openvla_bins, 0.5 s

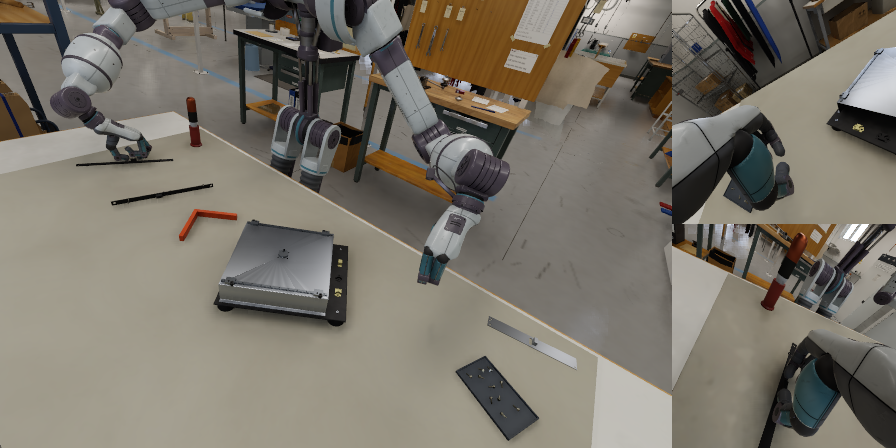R -754 -237 1183, -12 78 62, 90 -17 39, 10, tips 24 37 133, 26 80 135, 8 55 93. L 204 116 723, -15 78 60, 44 -49 75, 4, tips 24 -41 133, 27 -76 136, 9 -55 93. Base. Camera 652, 15 -78 -60

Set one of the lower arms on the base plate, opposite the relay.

127 134 133 128 128 128 21 128 128 128 128 128 128 128 128 128 128 128 128 128 128 128 7 128 128 128 128 128 128 128 128 128 128 128 128
